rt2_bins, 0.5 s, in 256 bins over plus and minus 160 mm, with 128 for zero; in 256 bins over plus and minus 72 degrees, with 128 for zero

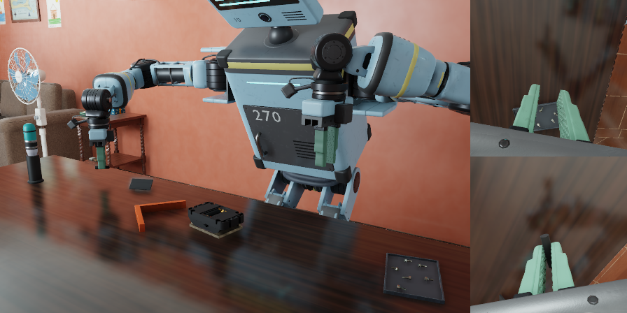R 382 -505 50, 0 0 -100, -72 -69 0, 9. L 449 281 197, 0 0 -100, -99 16 0, 24. Base. Camera 1237 604 414, -80 -55 -25, -57 82 -1

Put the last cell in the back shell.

0 143 206 156 128 128 143 255 128 128 128 128 128 128 200 128 128 128
